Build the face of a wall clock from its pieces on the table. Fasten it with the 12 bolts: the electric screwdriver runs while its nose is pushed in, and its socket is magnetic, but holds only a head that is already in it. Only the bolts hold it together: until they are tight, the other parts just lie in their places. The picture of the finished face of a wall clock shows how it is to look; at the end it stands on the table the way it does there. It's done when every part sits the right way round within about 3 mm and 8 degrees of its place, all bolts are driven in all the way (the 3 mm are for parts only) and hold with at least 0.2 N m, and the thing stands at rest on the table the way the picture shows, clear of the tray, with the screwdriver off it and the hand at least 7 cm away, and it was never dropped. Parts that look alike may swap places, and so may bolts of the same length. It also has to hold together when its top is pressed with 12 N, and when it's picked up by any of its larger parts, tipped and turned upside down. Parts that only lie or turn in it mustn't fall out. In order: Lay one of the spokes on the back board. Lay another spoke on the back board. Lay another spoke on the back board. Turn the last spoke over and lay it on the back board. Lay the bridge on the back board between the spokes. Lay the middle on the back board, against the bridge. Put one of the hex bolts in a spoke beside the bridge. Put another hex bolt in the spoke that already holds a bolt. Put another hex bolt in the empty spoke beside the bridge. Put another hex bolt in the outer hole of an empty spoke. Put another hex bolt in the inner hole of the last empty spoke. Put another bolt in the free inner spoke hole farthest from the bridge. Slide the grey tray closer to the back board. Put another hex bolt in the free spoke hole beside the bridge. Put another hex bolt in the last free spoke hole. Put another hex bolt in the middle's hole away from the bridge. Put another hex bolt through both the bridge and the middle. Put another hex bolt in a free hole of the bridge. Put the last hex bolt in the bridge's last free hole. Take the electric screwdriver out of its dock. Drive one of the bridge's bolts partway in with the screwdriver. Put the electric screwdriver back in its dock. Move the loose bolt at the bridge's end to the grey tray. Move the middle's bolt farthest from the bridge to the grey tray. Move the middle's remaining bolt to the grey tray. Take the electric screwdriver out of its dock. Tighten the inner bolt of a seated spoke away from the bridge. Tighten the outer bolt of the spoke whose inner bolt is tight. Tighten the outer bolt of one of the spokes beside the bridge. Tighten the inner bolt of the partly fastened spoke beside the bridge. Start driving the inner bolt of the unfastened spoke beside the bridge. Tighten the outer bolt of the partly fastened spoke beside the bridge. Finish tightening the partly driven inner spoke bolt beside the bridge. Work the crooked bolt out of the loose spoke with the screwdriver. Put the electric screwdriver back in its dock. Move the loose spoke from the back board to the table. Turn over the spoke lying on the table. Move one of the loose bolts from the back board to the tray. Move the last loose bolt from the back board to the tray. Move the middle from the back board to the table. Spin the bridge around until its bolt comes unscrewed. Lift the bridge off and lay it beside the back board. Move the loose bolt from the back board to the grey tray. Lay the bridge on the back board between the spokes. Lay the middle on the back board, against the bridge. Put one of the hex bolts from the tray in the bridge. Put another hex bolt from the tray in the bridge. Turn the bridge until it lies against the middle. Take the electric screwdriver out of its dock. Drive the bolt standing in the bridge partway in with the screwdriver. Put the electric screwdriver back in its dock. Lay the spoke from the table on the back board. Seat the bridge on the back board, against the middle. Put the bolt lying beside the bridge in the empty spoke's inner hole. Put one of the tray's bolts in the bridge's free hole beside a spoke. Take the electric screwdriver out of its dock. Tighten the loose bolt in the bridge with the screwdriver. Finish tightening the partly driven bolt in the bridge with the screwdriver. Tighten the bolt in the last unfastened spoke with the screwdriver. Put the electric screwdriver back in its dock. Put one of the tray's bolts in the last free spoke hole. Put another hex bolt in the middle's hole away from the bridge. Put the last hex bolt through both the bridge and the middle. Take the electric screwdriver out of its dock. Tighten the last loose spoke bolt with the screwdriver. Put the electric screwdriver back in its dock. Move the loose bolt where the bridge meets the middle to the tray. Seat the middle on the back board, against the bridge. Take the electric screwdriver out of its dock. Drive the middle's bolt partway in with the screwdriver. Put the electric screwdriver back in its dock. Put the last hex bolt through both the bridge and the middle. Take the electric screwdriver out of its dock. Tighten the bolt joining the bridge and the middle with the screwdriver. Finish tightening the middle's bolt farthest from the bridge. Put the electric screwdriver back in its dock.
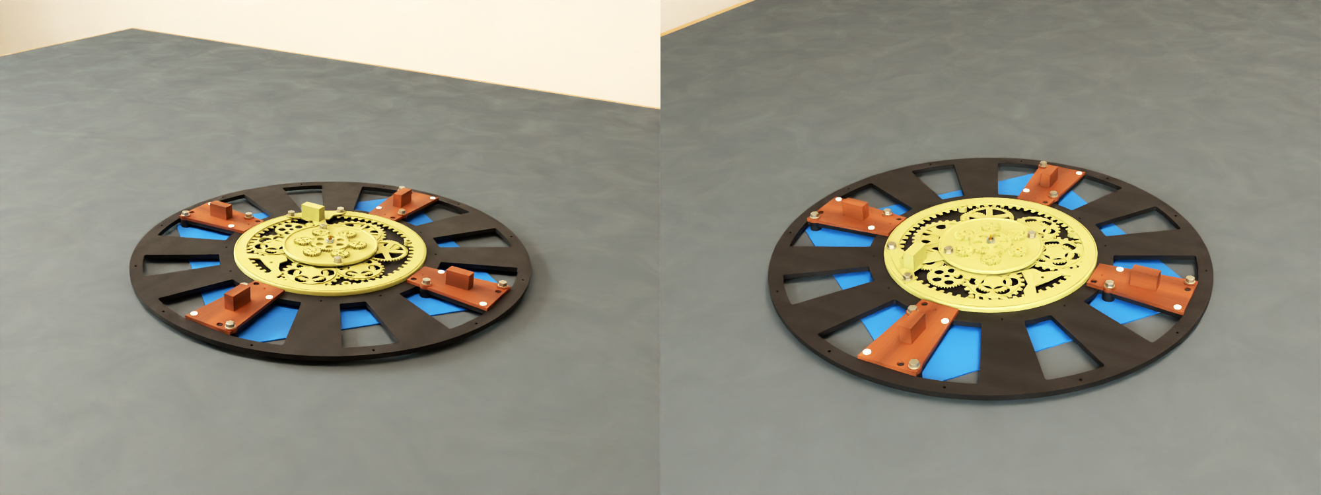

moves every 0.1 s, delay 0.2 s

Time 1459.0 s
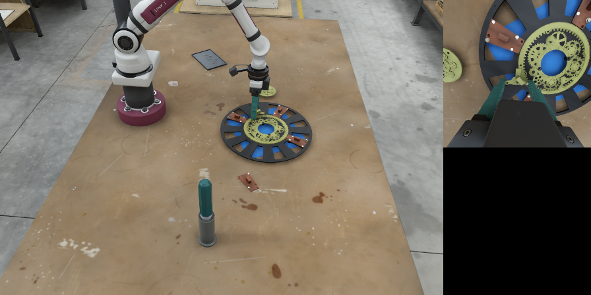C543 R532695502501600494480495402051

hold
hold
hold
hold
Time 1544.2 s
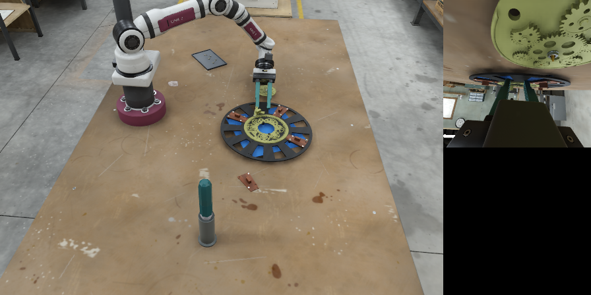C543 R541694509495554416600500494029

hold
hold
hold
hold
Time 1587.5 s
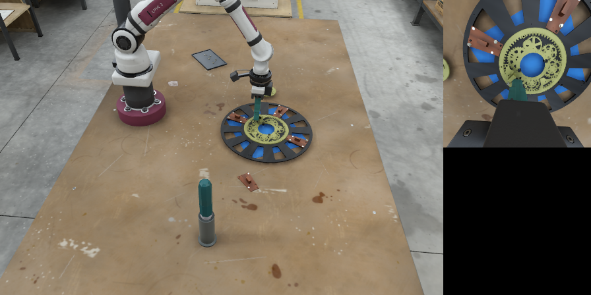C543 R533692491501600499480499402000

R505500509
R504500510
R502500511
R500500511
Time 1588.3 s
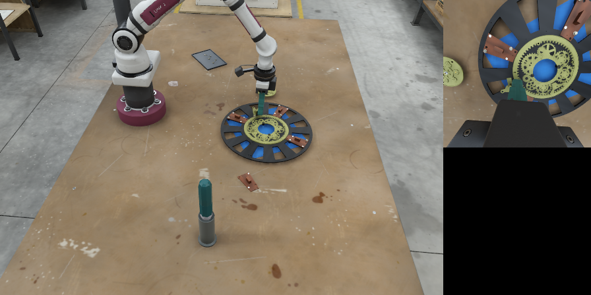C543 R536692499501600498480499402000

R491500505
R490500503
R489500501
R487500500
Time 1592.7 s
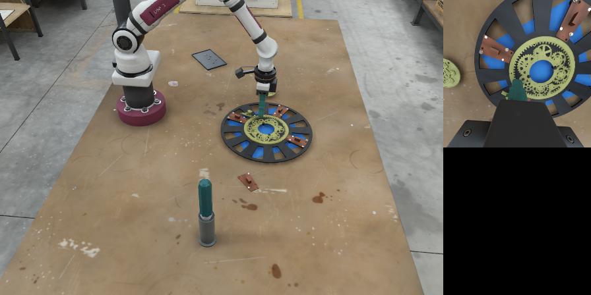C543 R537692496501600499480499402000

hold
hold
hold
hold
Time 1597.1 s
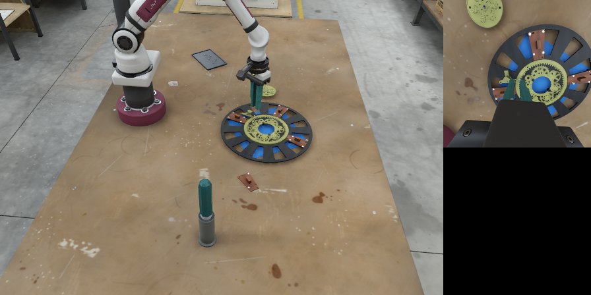C543 R532685500504600499572496431011

R494498504498465500500
R494499504498466500500
R494499503498467501500
R495499502499473501500
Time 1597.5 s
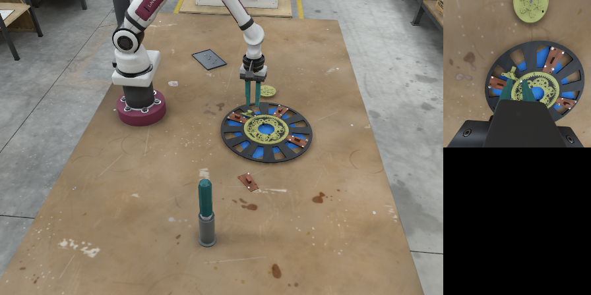C543 R530684501506600498597494476020

R497499502499482500500
R498500501499490500500
hold
R500500500
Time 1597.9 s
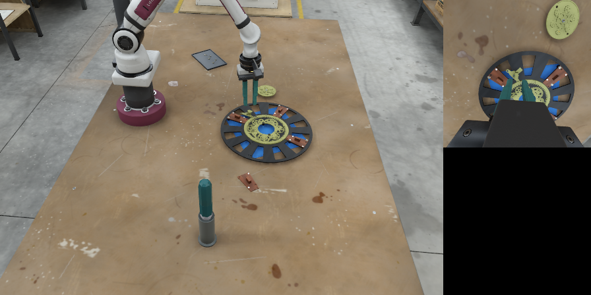C543 R528684503506600498599495515020

hold
hold
hold
hold
hold
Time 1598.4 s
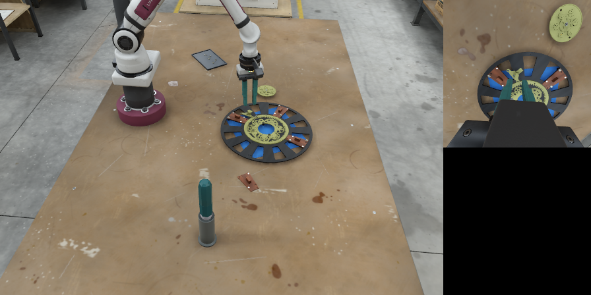C543 R528684503505600498598495518020

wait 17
R500501500
R500505501
R500510501500500500503
R501515500
R501517500
R500515500500501500497
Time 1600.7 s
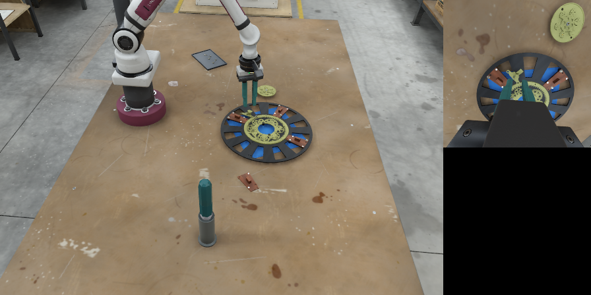C543 R528686503505600498598495518020

R500511500
R500507500
R500505500500500500497
hold
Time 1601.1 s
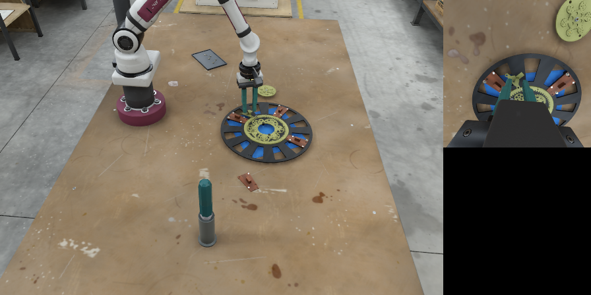C543 R528692503505600498598495518023

R500500500500500499497
hold
R500500500500500500497
hold
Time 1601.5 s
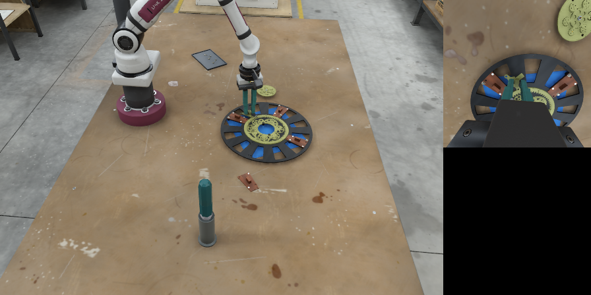C543 R528693503505600498598495517015

R500500500500500500497
hold
R500500500500500500497
hold
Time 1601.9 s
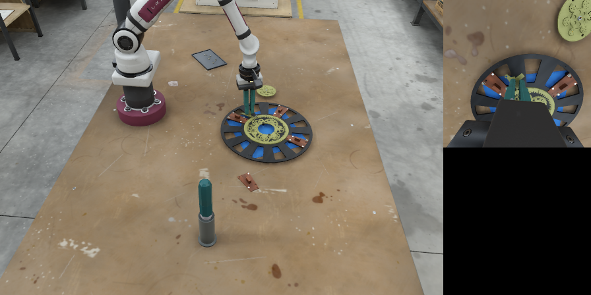C543 R528693503506600498598495517008

hold
hold
hold
hold
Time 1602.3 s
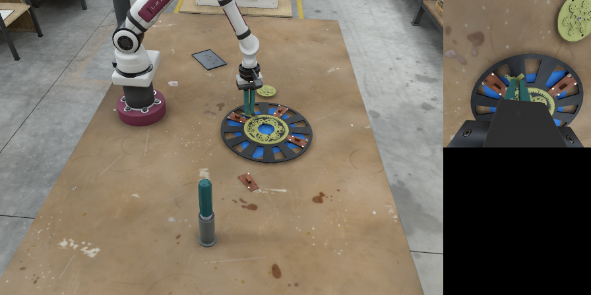C543 R528693503505600498598495517007

hold
hold
hold
hold
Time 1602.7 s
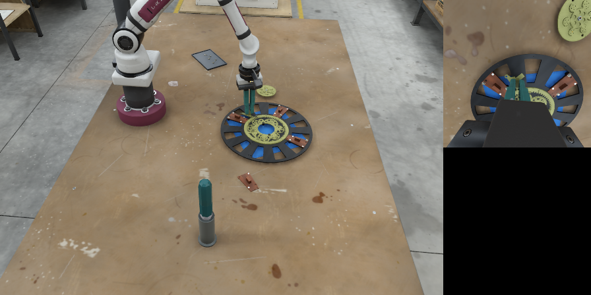C543 R528693503506600498598495517007

hold
hold
hold
hold
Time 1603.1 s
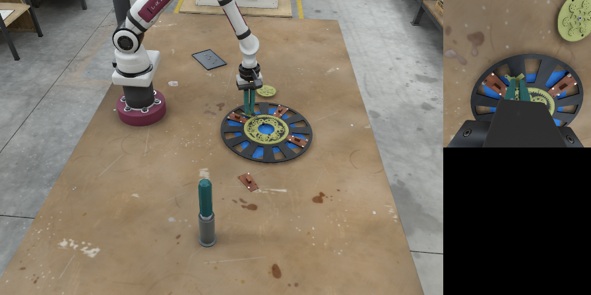C543 R528693503506600498598495517007

hold
hold
hold
hold
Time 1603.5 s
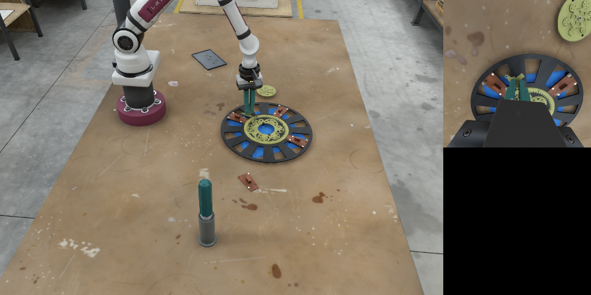C543 R528693503506600498598495517007

hold
hold
hold
hold
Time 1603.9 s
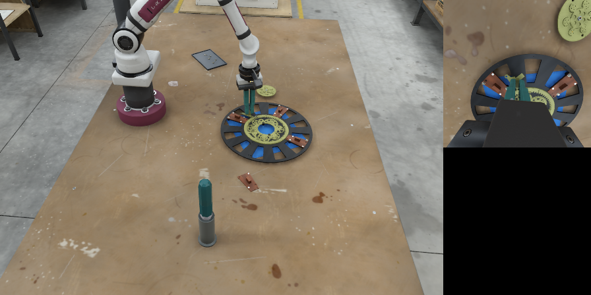C543 R528693503506600498598495517007

hold
hold
hold
hold
hold
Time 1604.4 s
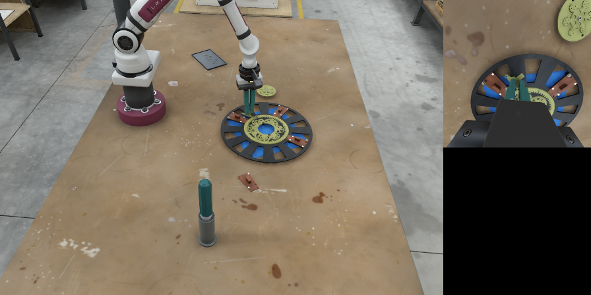C543 R528693503506600498598495517007

hold
hold
hold
hold
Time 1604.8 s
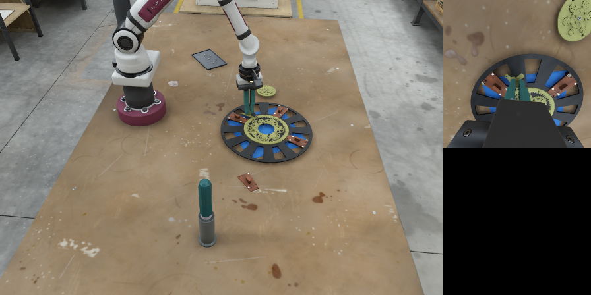C543 R528693503506600498598495517007

hold
hold
hold
hold
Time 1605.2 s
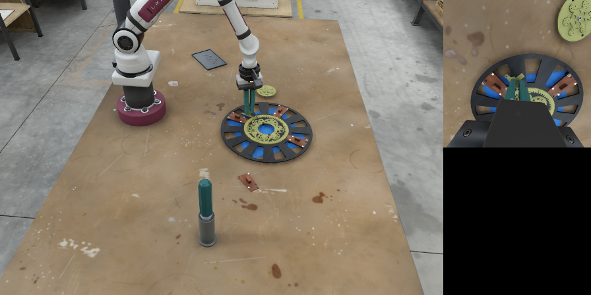C543 R528693503506600498598495517007

hold
hold
hold
hold
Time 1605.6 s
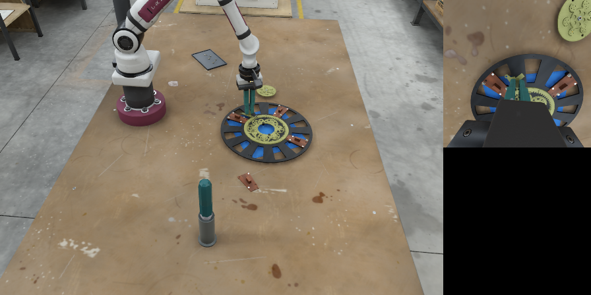C543 R528693503506600498598495517007

hold
hold
hold
hold
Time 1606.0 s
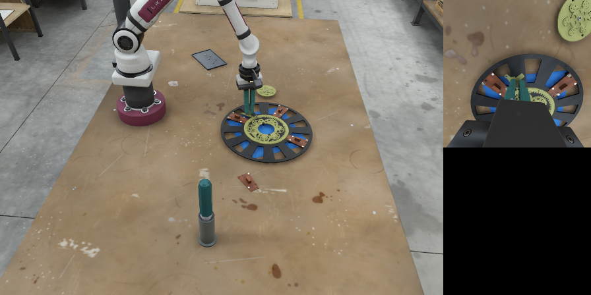C543 R528693503506600498598495517007

hold
hold
hold
hold
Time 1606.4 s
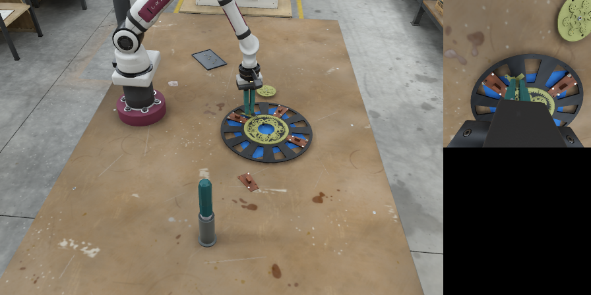C543 R528693503506600498598495517007

hold
hold
hold
hold
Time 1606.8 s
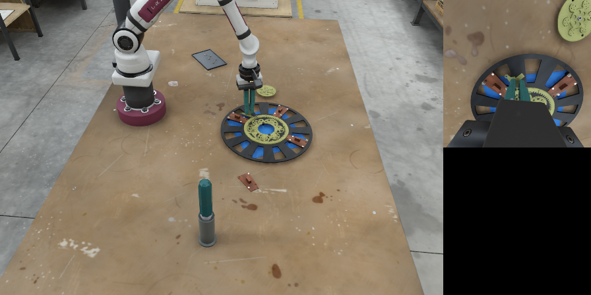C543 R528693503506600498598495517007

hold
hold
hold
hold
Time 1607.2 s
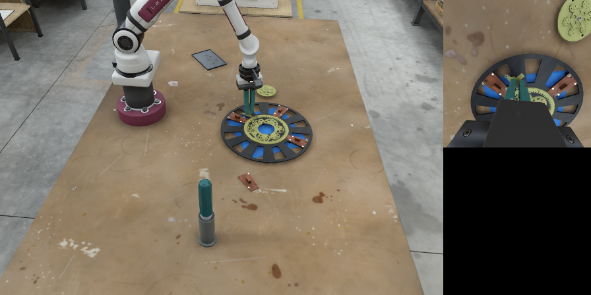C543 R528693503506600498598495517007

hold
R500498500
R500496501
R498491501
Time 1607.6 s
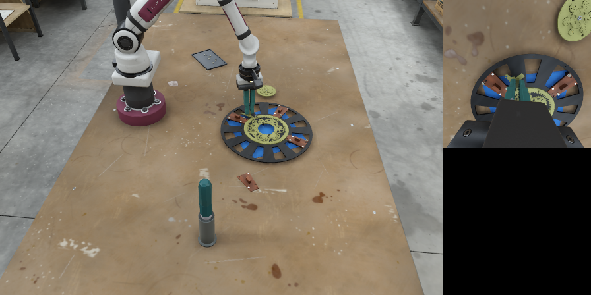C543 R528693503505600498598495517007

R497485502500501500500
R496483505501506500500
R496485510501513500500
R495490515502522500500
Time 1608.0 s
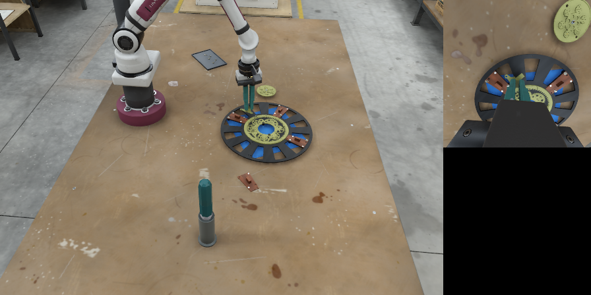C543 R527690503506600498598495517007

R495496518502530500500
R495501521503534501500
R495502522503536501500
R494502522502536501500
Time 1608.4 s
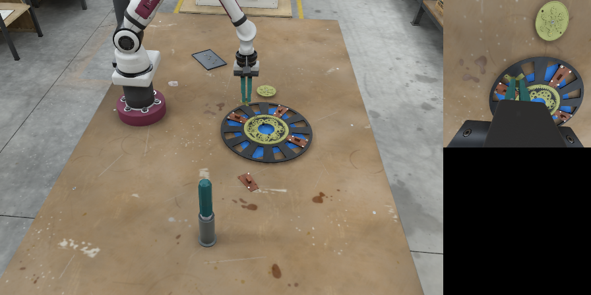C543 R525685510506600498598494481007

R493502522502536501500
R493502523502536500500
R494503522502536500500
R495502522502537501500
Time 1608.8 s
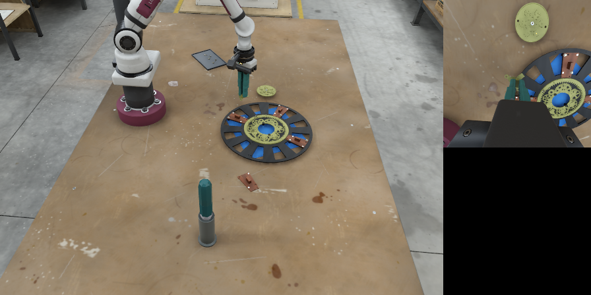C543 R522686519504600498575496434007

R495502522503536501500
R494504520502533501500
R494506518502529501500
R497511512501520500500
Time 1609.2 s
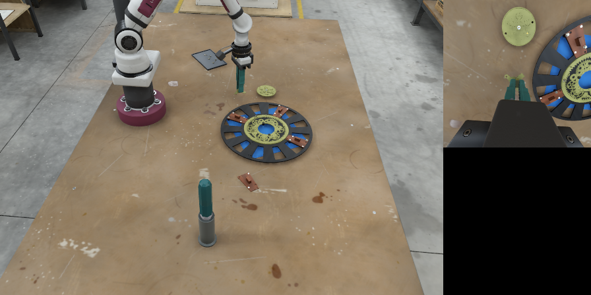C543 R520687528503600499533498405007

R498516506501510500500
R499516502
R500511501500501500500
R501506500
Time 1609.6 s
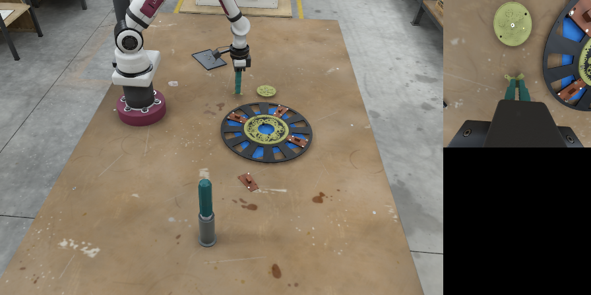C543 R518692532502600499509499400007

R500502500
hold
hold
hold
hold
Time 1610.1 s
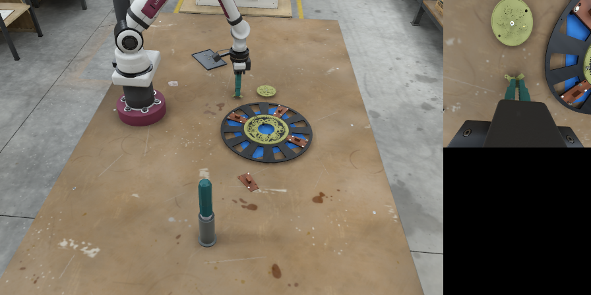C543 R518695532502600499508499400007

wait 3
R500501500
R500503500
R500504500
R500503500
R500502500
hold
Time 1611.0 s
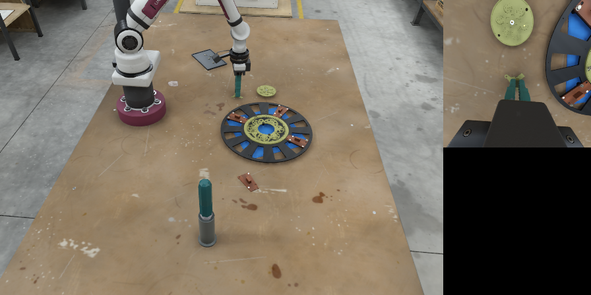C543 R518696532502600499508499400007

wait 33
R500502500500500501512
hold
hold
R500501500
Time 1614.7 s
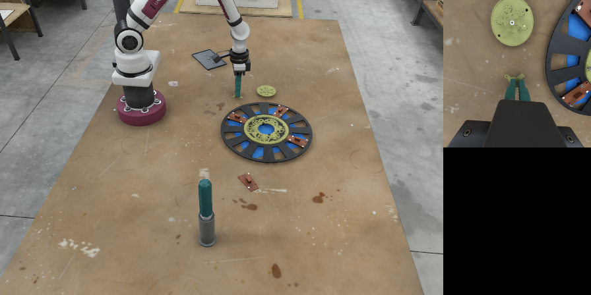C543 R518696532502600499508499400007

hold
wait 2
R500496500
R500491500
R501485498500499500500
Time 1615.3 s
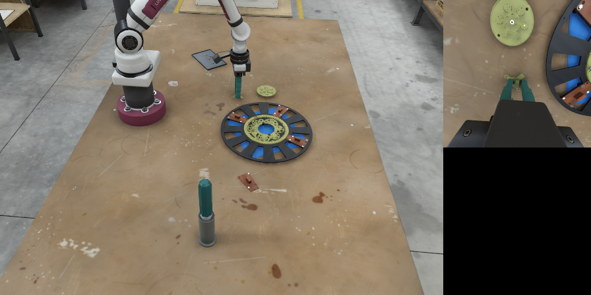C543 R518696532501600499508499400019

R504480493500497500500
R510481481500493500500
R517486470500489500497
R522492461500486500500
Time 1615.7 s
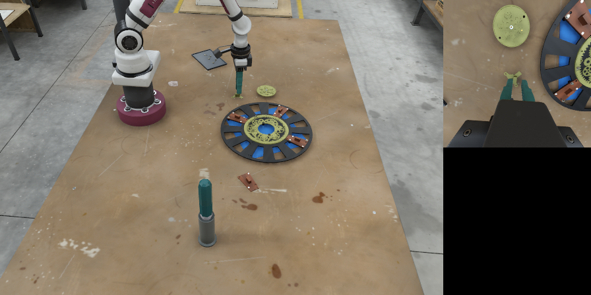C543 R519689530502600499511499401019

R525495456500484500500
R525497455499483500500
R523499456499484499497
R519503462499486499500
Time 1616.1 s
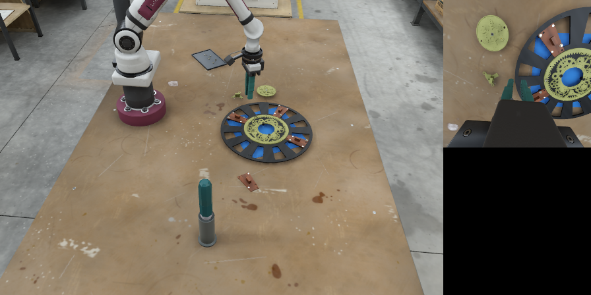C543 R527686516501600501529501404016

R515507471499490500500
R509509483499494500500
R504509493
R501506498499499499500
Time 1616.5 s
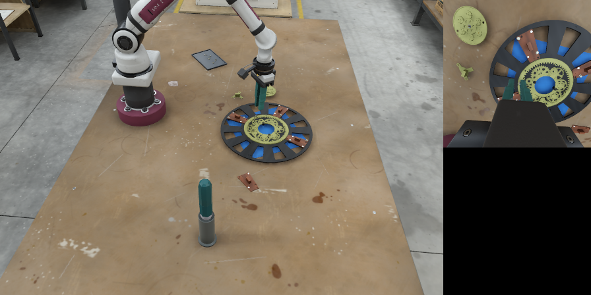C543 R536687500500600501548501412013

R501502500499500499503
hold
hold
R500500500500500500497
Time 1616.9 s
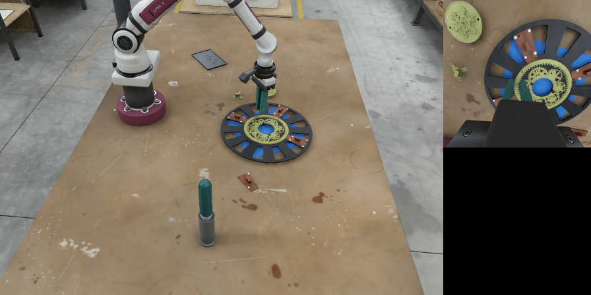C543 R537689499501600500549500413013

hold
hold
hold
hold
hold
